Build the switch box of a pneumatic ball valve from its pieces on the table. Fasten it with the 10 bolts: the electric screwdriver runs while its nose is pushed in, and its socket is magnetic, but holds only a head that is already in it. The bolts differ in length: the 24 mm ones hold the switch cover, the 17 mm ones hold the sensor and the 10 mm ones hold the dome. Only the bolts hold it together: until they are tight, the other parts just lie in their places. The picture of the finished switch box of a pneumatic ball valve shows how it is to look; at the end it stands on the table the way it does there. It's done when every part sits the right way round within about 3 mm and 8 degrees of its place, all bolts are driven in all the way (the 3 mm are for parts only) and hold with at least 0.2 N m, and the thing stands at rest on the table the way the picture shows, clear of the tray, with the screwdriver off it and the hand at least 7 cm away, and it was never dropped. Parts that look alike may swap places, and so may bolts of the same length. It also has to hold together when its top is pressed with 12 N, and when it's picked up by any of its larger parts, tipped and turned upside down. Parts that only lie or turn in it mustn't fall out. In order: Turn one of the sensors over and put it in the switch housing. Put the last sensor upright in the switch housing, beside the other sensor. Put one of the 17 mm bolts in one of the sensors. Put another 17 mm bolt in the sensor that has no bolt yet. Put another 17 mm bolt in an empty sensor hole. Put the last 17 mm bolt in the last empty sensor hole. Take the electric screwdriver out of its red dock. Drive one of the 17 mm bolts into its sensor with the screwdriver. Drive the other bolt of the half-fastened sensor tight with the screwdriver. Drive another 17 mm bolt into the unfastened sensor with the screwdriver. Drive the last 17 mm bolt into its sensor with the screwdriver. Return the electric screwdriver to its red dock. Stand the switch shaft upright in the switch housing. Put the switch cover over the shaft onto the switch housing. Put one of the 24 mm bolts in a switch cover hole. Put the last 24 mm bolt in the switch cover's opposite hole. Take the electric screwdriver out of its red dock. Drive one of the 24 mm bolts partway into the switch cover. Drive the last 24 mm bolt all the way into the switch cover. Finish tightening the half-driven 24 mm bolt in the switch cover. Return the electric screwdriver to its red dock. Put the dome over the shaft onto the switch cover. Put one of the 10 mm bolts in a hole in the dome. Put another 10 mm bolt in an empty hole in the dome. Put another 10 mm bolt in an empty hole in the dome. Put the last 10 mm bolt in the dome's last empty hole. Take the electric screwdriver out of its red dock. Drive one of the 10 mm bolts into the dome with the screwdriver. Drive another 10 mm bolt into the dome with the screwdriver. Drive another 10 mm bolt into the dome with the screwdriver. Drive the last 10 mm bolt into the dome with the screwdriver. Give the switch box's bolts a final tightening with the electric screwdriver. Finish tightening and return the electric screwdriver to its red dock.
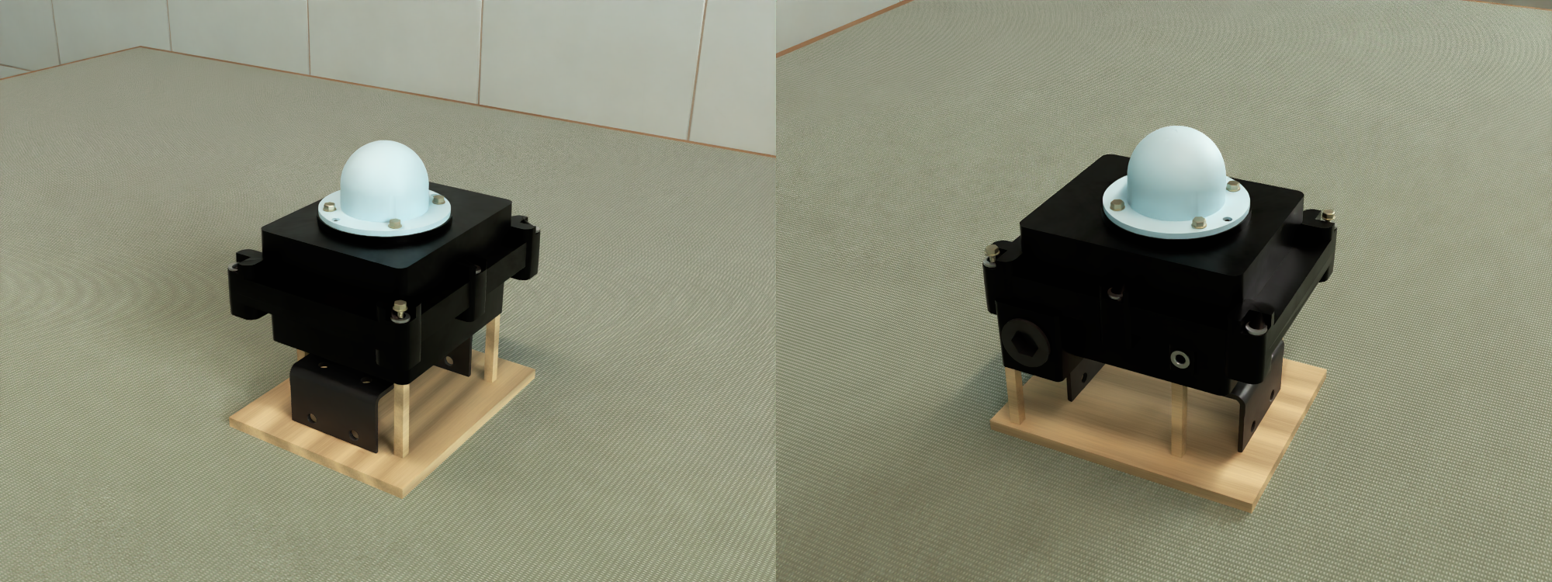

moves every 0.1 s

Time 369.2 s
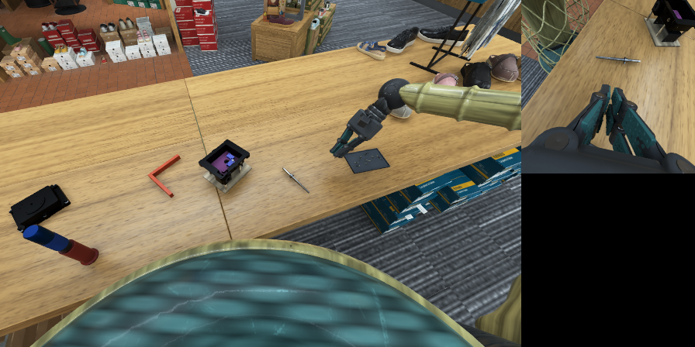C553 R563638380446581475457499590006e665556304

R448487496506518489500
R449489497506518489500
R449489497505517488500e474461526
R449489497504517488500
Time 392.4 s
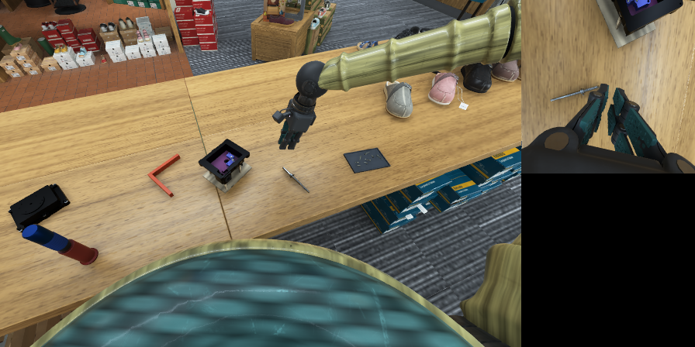C553 R520630383481598502487495599011e631523331

R537505502497484508500
R538507502497484507500
R538507502496484507500
R538506503496484507500e528530481
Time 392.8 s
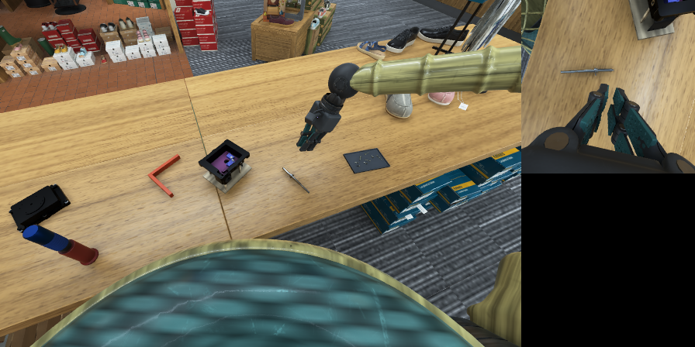C553 R539633384470595491462497592011e648537322

R539507503495484507500
R539506503495484507500
R538505503495484506500
R537504503495484506500e510518493
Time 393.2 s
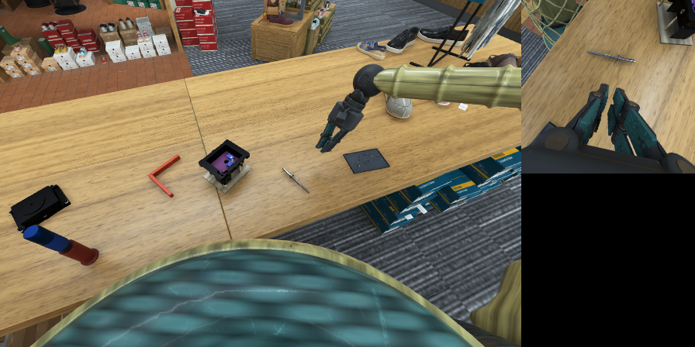C553 R556636385464590476441498581011e656547315

R538506503494484505500
R539507503494484505500
R539506504493483505500e499513503
R538506504493483504500
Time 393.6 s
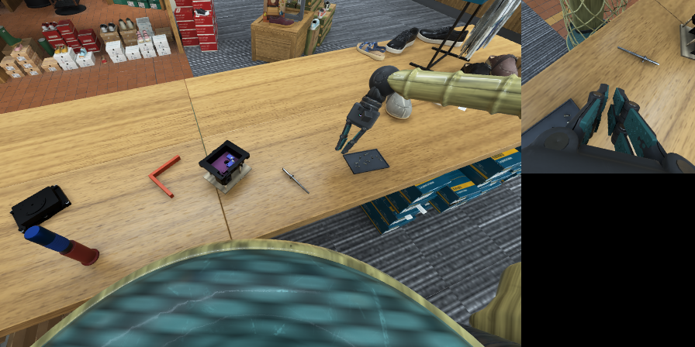C553 R573639386464584459424498565011e658554314

R538506505493484503500
R537506505493484503500
R533512504493484502500e491511514
R529517504494486501500
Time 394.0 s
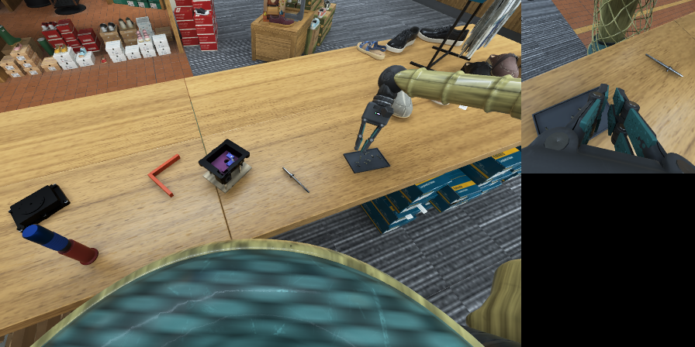C553 R590641388470577443411499545011e656558318

R518518503496491500500
R507516502498496499500
R500509500
hold
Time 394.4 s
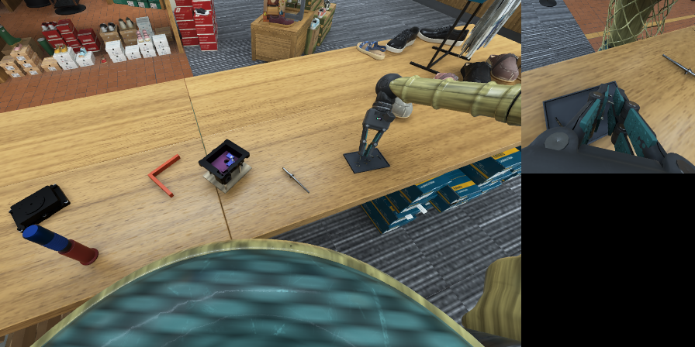C553 R595648389475574438407500538011e653561322

hold
R499500500500500500500
hold
hold
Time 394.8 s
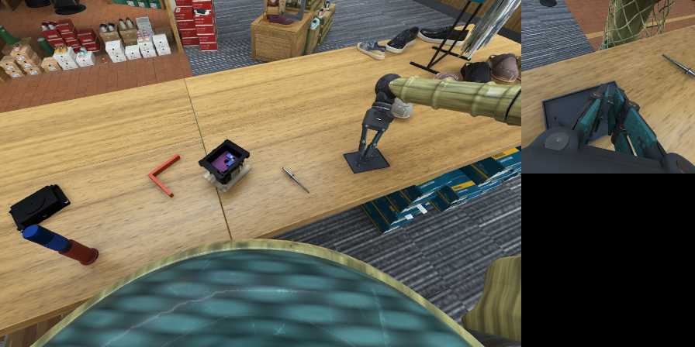C553 R595648389475574438407500538011e653561322

hold
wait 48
R500500500499500501500
R501501502494500503500
R502503505488500504500
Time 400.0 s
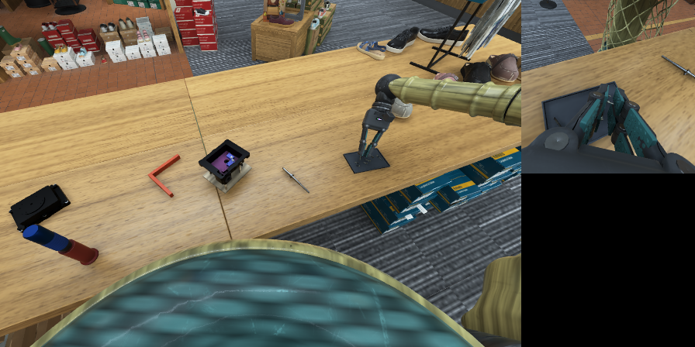C553 R595648390473571435407500538011e652562324

R502505507485500505500
R501505506485500506500
R501506505486500506500
R501507504489499505500
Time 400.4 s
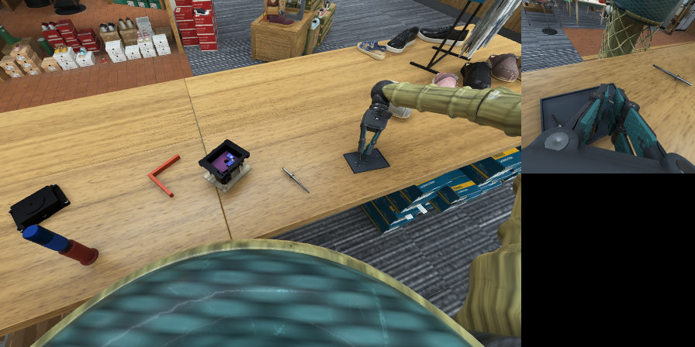C553 R596651392468553422407500538011e644569332

R500508502494499502500
R500506499498500500500
hold
hold
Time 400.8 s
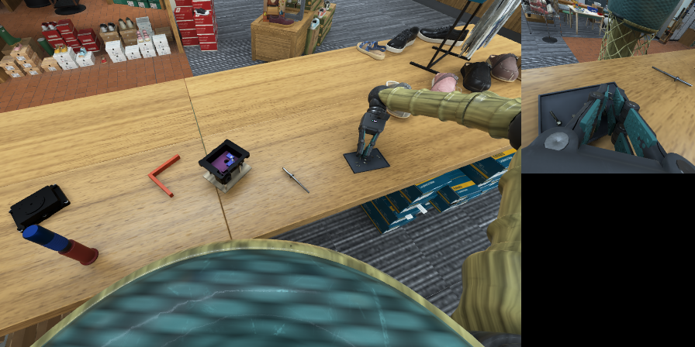C553 R596653393467548419407500538011e642572335

R499500500
hold
hold
hold
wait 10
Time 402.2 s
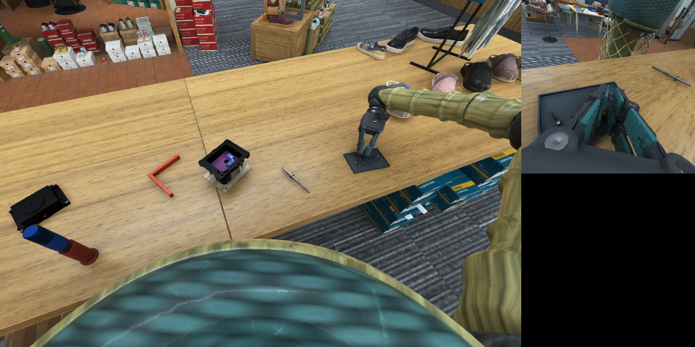C553 R596653393467548419407500538011e642572335

R499500500500500500495
hold
hold
hold
R500498500500500500497
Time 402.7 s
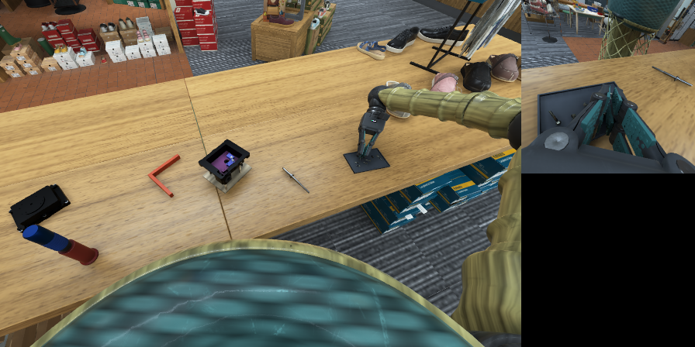C553 R596653393467548419407500537006e642572335

R500493500
R500490500e504498497
R499490500
R500494500
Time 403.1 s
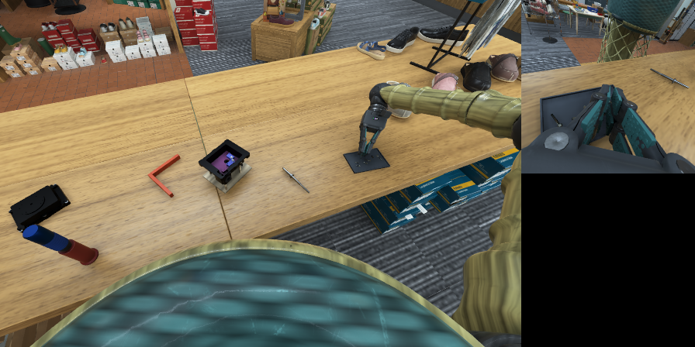C553 R596650393467548419407500538006e643571334

R500497500
hold
hold
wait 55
R499499500502500499500
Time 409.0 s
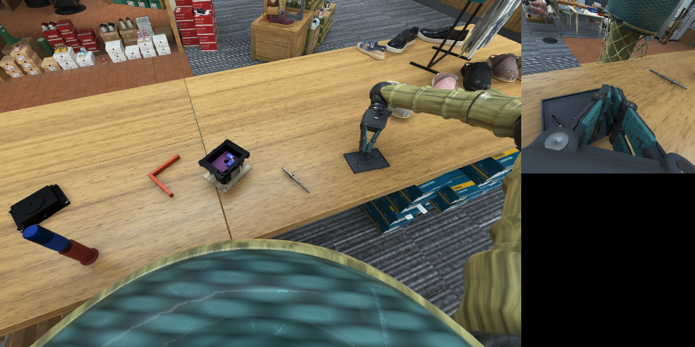C553 R596649393467548419407500537006e643571334

R498497499507500497500
R498494496514500494500
R496491493521501491500
R492490492527502489500
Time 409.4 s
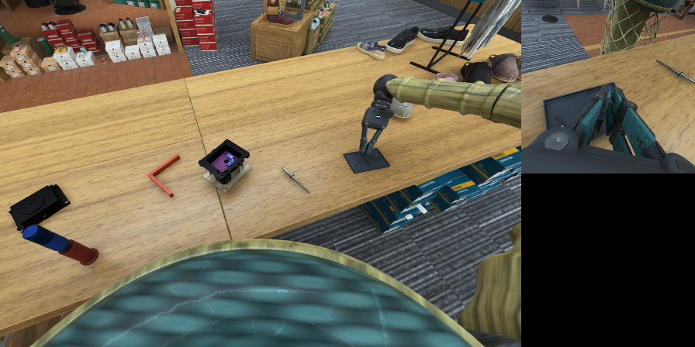C553 R595647391473569433408501538006e649563327

R484489491529504488500e530473460
R475488490528506488500
R464487490524510489500
R455486491518514490500e507481487
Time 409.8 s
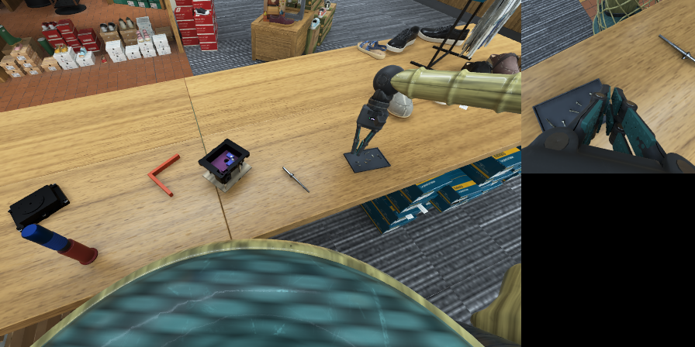C553 R583642387482593468413501549006e659552313

R449488491511516493500
R447491492507516496500
R447492492505516497500e487488513
R448489492504517497500
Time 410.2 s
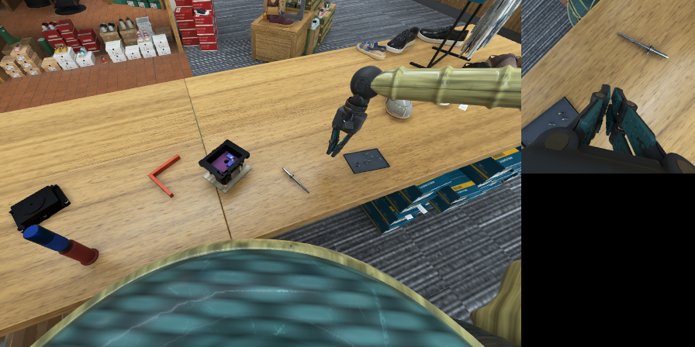C553 R560638383484597482427500568006e655546316

R448490492503517497500
R448491492503516497500e476483523
R448492493503516496500
R448492495503517496500e466480527
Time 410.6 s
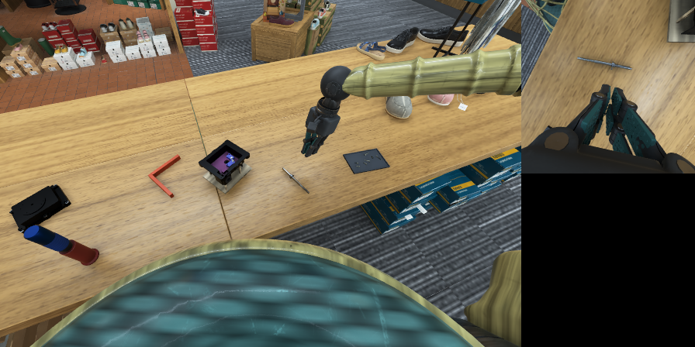C553 R538635380486599491446500584006e644538326

R447491496502516496500
R446490496502516496500e457479528
R446489495502516496500
R447491494502516496500e451478525
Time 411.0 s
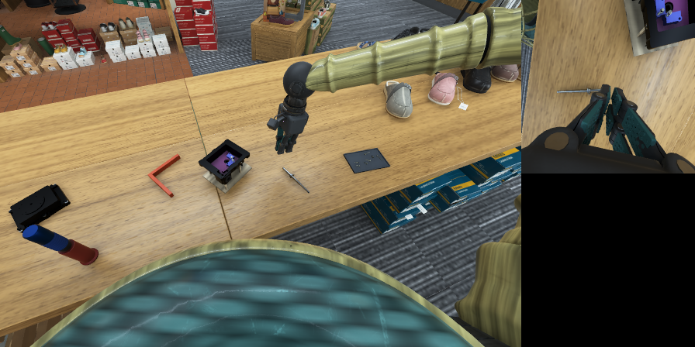C553 R515630378492600497468500595006e626528338

R447491494502516495500
R447491495501516495500e444479522
R449491496501516496500
R451491497501517496500e444483516
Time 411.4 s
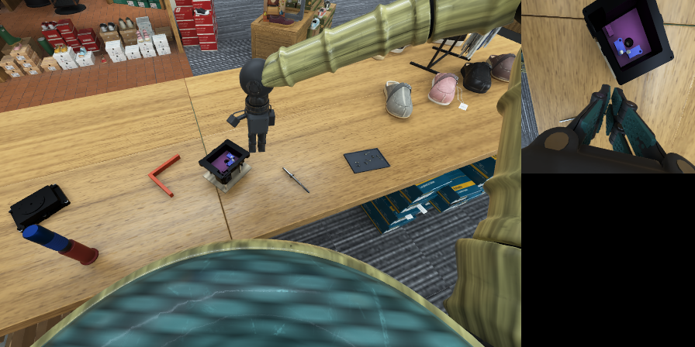C553 R495627376498600500489500599006e601518347

R449490496500517495500
R447491495500516495500e439487512
R447492494500516495500
R452495495499515493500e439494507
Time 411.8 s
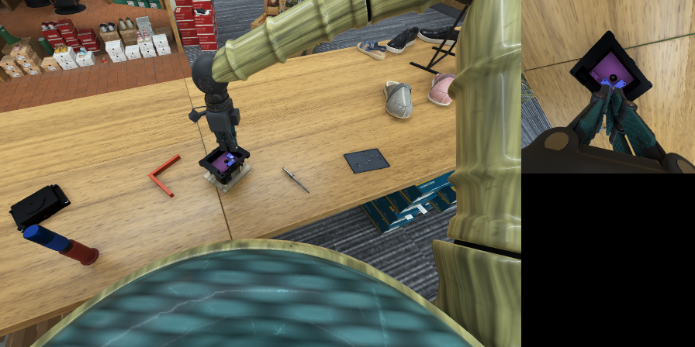C553 R470623374507600499517500599006e575512352

R465508498498510488500
R480522499497505484500
R491524500498502489500
R497519499e485512506
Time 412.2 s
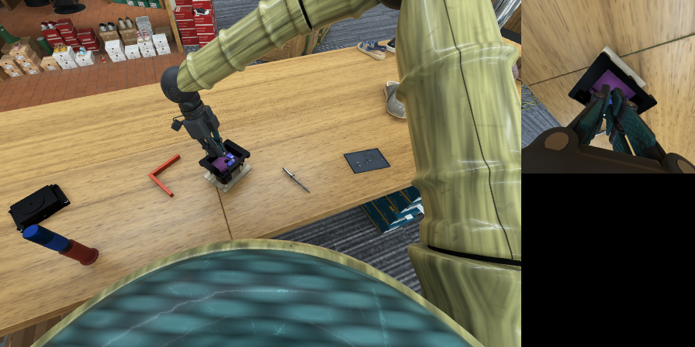C553 R462631373524597494524500597006e552514355

R501509499500500500500
hold
R500500500
hold
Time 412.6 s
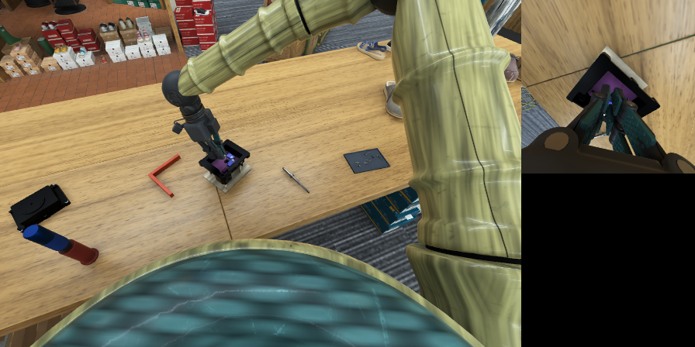C553 R462632373524597494524500597006e551516356

hold
hold
hold
hold
hold
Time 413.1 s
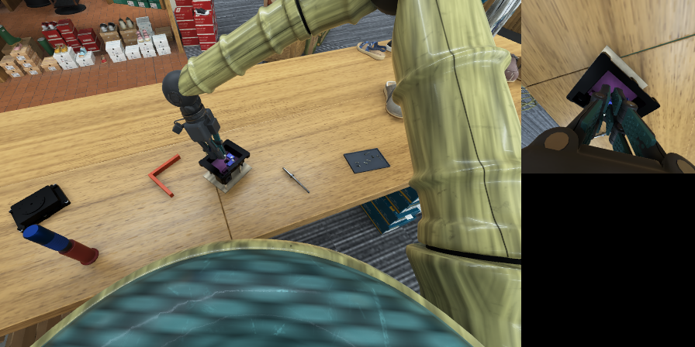C553 R462632373524597494524500597006e551516356

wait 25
R500501499
R503505499
R505509498
R503511498
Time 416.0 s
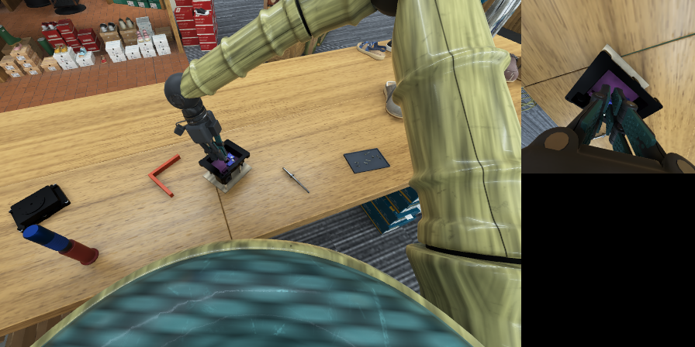C553 R463635373524597494524500597006e551517357

R501509499
R500505500
hold
hold
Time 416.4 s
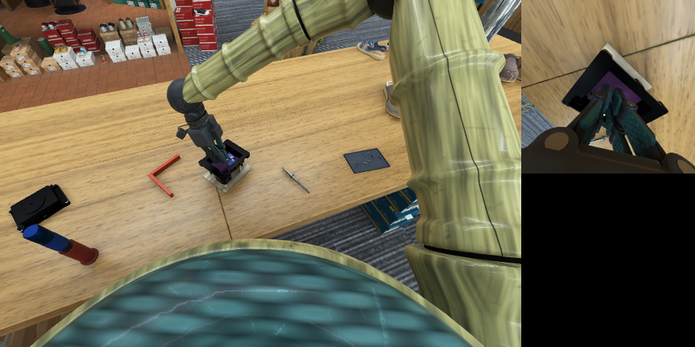C553 R464637373524597494524500597006e551518357

hold
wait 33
R499501500
R500503500
R500504500
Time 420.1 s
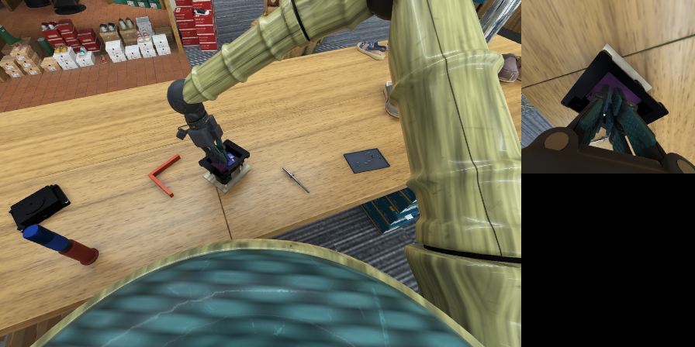C553 R464638373524597494524500597006e550518357

hold
R500501500
R500501500
hold
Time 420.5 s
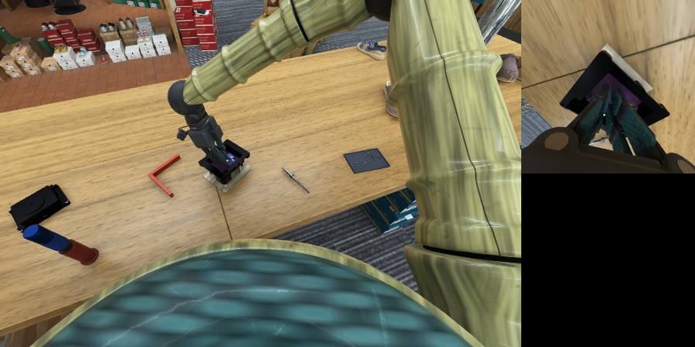C553 R464639373524597494524500597006e550518357

R500501500
R500502500
R500503500
hold
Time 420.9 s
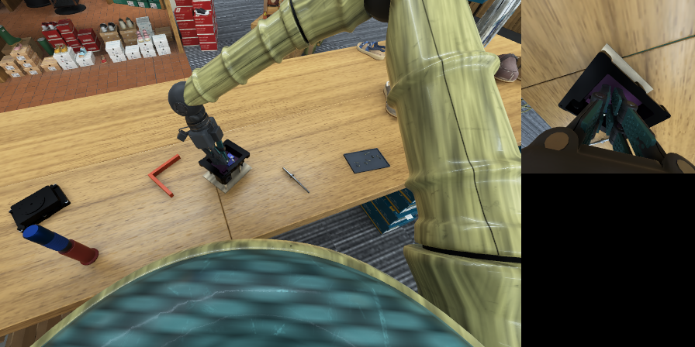C553 R464640373524597494524500597006e550519357

hold
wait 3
R500500500500500500504
hold
hold
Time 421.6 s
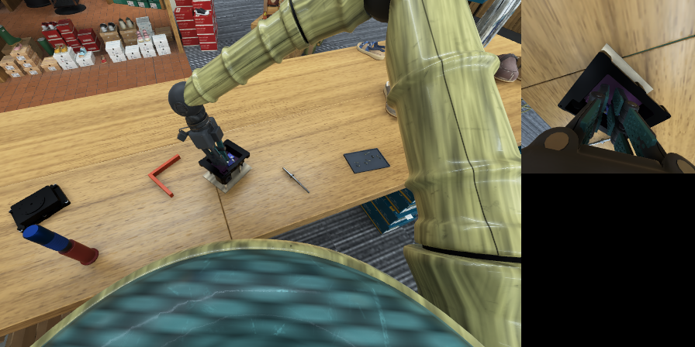C553 R464640373524597494524500597010e550519358

hold
R500497500
R500491500
R498484499e504494498
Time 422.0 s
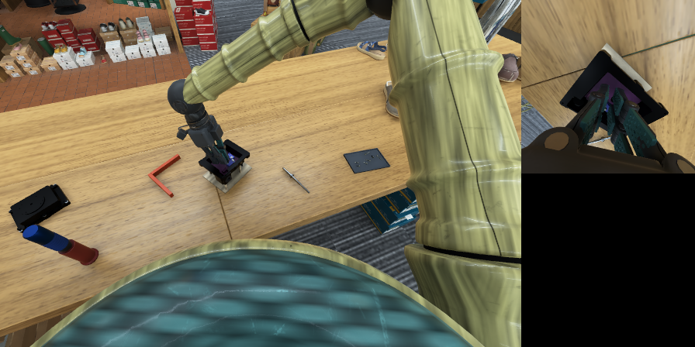C553 R464637373524597494524500597010e550518357

R496480499
R494482501
R493488502
R494493501
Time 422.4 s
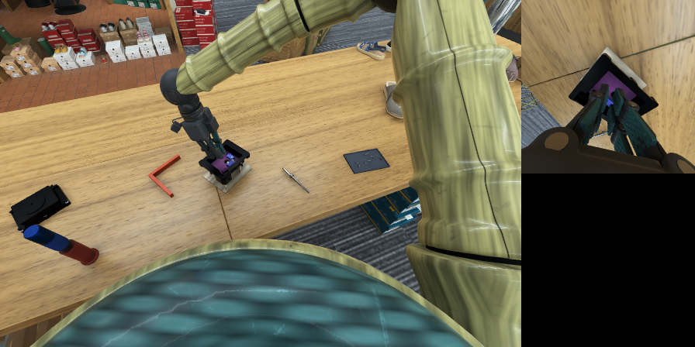C553 R461631373524597494524500597010e550515356

hold
hold
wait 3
R500499500
hold
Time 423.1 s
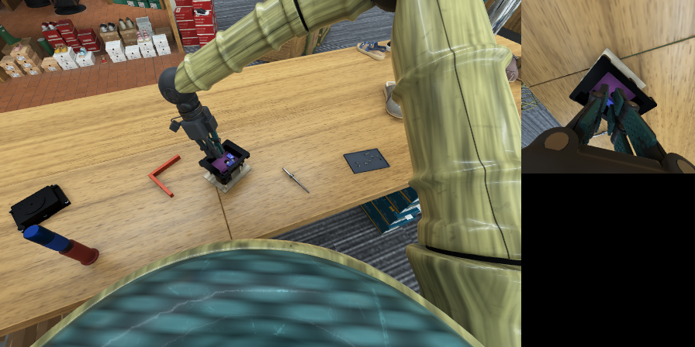C553 R461630373524597494524500597010e550515356

hold
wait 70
R500496500
R499489500
R499481500e505493496
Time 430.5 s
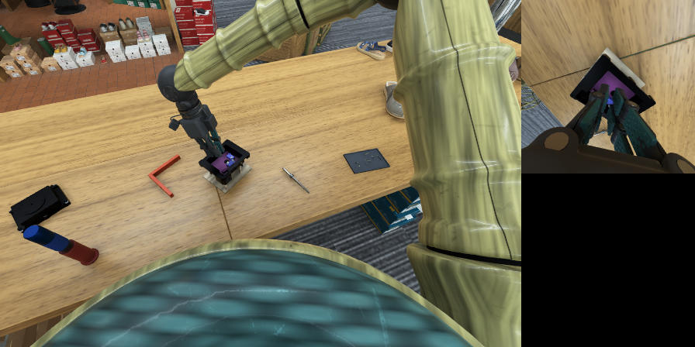C553 R461628373524597494524500597010e550513355

R500475501
R501477501
R499482500
R498490499
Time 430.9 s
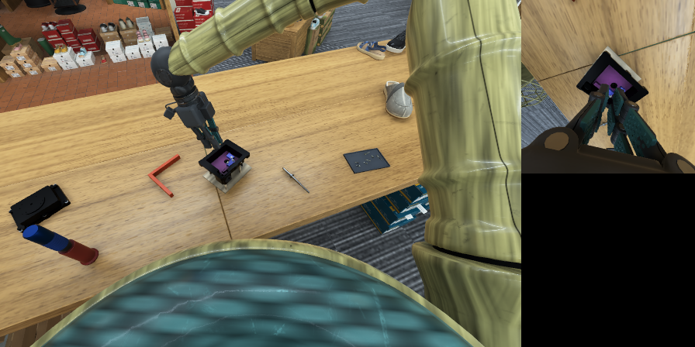C553 R461618374523597494524500597010e552509353

hold
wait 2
R500500500
R501500500
R503500501
